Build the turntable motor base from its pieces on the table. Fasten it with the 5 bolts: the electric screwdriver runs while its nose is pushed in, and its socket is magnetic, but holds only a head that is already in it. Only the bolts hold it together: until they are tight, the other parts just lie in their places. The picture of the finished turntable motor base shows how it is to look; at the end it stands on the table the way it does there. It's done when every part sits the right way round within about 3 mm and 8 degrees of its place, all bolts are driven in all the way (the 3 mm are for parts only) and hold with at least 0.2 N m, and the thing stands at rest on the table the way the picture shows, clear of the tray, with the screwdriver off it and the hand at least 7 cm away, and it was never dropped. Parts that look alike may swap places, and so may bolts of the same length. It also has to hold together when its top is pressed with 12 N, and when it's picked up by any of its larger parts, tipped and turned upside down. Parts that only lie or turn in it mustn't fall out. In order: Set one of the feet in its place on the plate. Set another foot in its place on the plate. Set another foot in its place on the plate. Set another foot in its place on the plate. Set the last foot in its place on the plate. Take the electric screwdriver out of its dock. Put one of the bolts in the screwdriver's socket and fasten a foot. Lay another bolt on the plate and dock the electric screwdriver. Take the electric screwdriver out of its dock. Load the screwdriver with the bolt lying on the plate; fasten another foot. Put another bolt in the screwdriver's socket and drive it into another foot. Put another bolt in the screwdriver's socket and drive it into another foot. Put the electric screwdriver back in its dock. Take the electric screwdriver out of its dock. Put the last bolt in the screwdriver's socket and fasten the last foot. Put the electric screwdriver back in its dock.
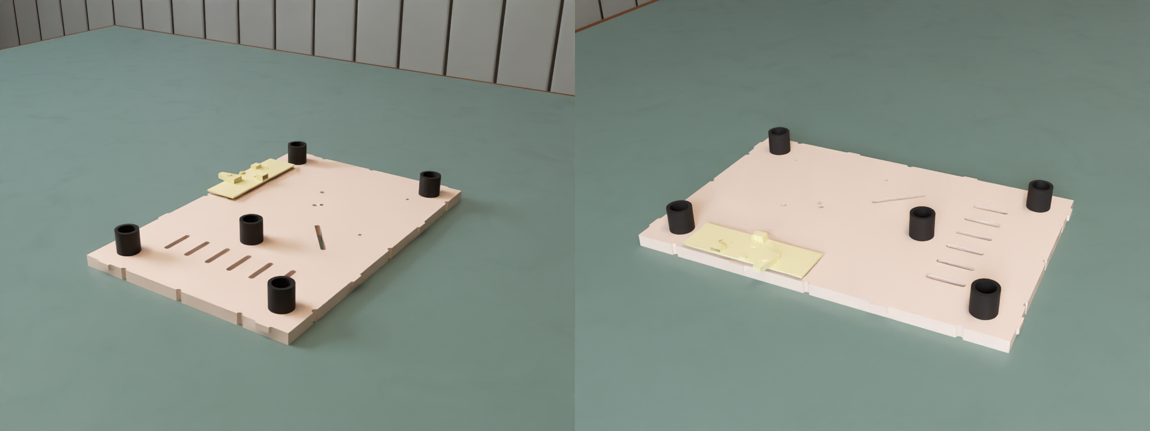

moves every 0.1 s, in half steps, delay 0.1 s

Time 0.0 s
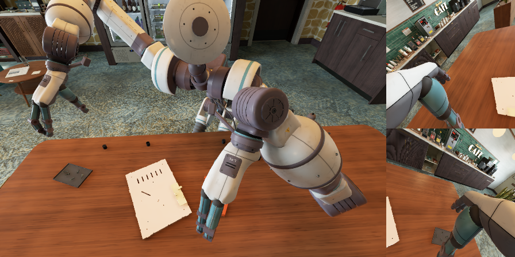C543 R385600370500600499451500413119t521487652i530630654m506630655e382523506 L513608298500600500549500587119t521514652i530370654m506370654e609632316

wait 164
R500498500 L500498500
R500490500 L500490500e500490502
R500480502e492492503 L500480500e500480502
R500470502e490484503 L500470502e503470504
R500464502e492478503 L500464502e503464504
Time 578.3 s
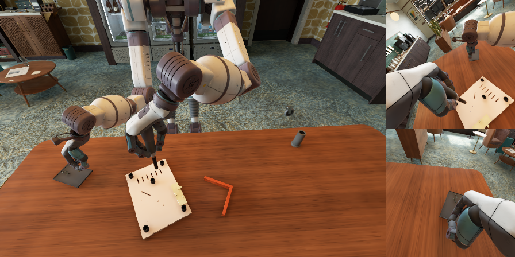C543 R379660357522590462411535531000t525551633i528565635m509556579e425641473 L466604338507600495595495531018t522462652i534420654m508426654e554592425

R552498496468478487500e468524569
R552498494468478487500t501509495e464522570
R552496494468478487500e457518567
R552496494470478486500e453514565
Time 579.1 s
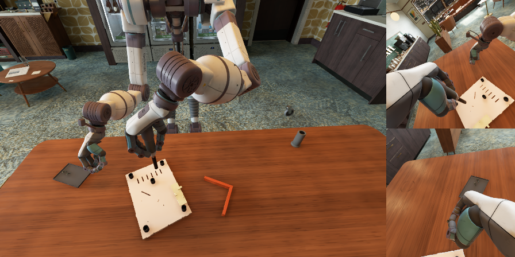C543 R402657353551561439417553482000t525551633i528565634m509556579e406648501 L466603338507600494595495531018t522462652i534420654m508426654e554591425

R552496494470478486500e432494548
R550498495470478486500t500506497i501495498e440492543
R549498493468478487500t500503499i500497499m500500502
R551498493467478485500t500502499i500498499m500499504
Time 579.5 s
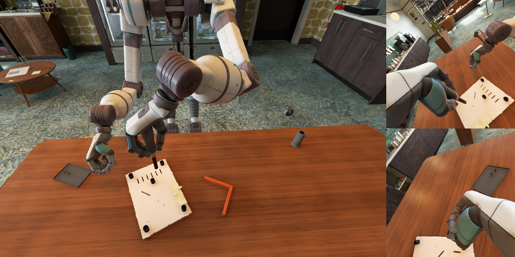C543 R413655351565544437425553460000t525551633i528565635m509556579e396647509 L466603338507600494595495531018t522462652i534420654m508426654e554591425

R553498490469478484500m500499505
R553498488470478486500m500499505
R551498489468478487500i500497499
R551500491468478487500m500500502
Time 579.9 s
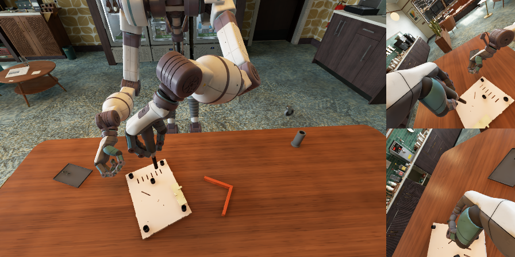C543 R424654349576527440436549441000t524551633i528565635m509555584e393646512 L466603338507600494595495531018t522462652i534420654m508426654e554591425

R551498491470478486500
R551496491470478486500t500503498m500500501e406464465
R551496489470478488500
R547498489474480488500
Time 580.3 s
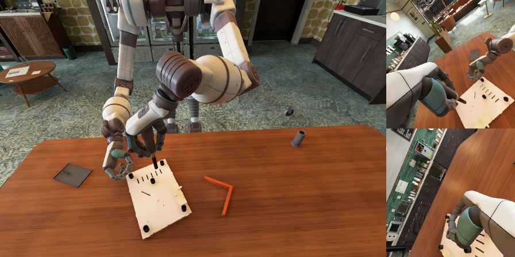C543 R435652348586508449450538422000t524551633i528565635m509554586e381642509 L466603338507600494595495531018t522462652i534420654m508426654e554591425

R543494488478484489500
R521502493485490492500
R509508495487492496500e404394397
R508508497489492496500e440412408
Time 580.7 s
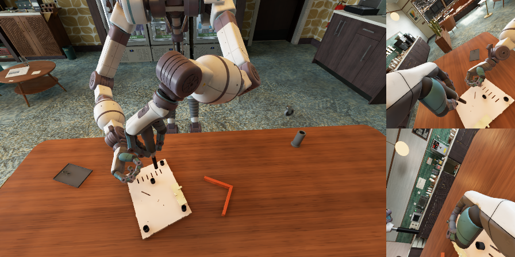C543 R445651346591494459462527412000t524551633i528565635m509554586e351620486 L466603338507600494595495531018t522462652i534420654m508426654e554592425

R525498494483486494500 Lt505468487
R539496488476482491500
R555490486474478490500
R564480485475480492500
